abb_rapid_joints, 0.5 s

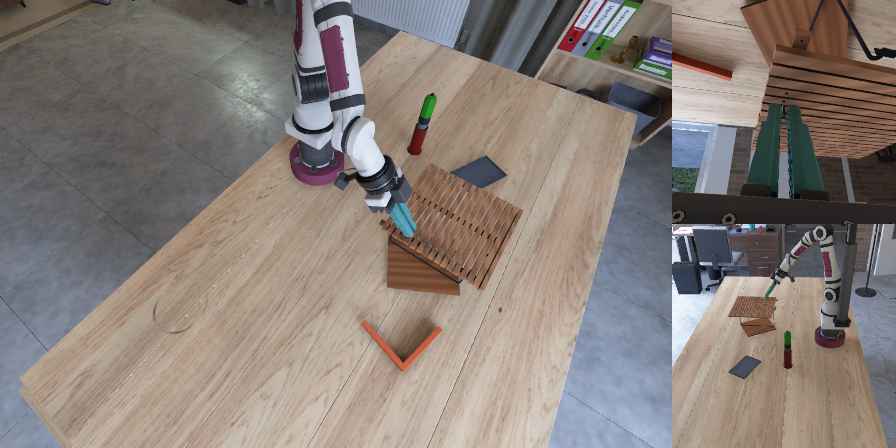R joints 39 11 126 44 37 -99, 366 -160 195, 55 12 -83, -13 99 5, 6. Camera 410 -489 725, -28 41 -87, 82 57 0
MoveAbsJ [38.9,10.6,125.9,44.3,37.3,-99.4], vmax, fine, tool0;
g_MoveTo 6.2;

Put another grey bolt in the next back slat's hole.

MoveAbsJ [38.8,11.2,126.2,45.5,36.7,-100.3], vmax, fine, tool0;
g_MoveTo 0.4;
